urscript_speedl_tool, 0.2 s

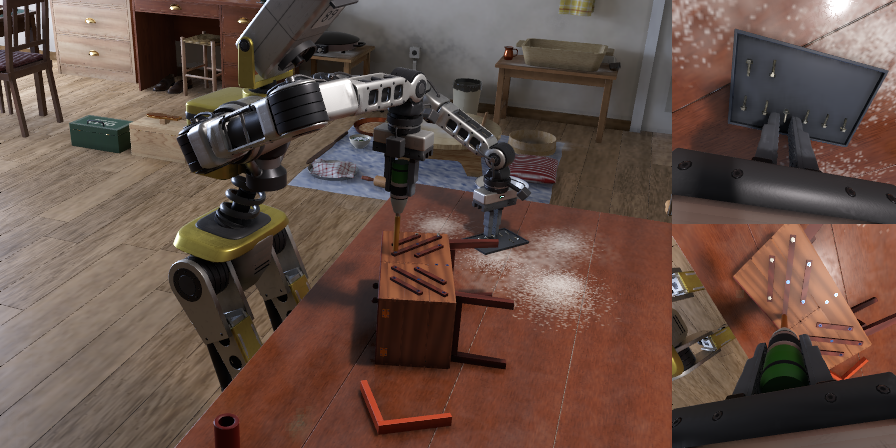R 142 584 1471, 0 100 0, 86 1 -51, 37. L 430 868 1887, 0 100 0, -86 0 -51, 12. Base. Camera 885, 1 41 91, 100 -2 0

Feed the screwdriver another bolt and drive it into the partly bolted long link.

speedl(in_tool([0.000, 0.000, 0.000, 0.00, 0.00, 0.00]), a=5) # right
rq_move(255) # right
speedl(in_tool([0.000, 0.002, 0.004, 0.00, 0.00, 0.00]), a=5) # left
rq_move(226) # left
set_base([0.000, 0.000, 0.00])
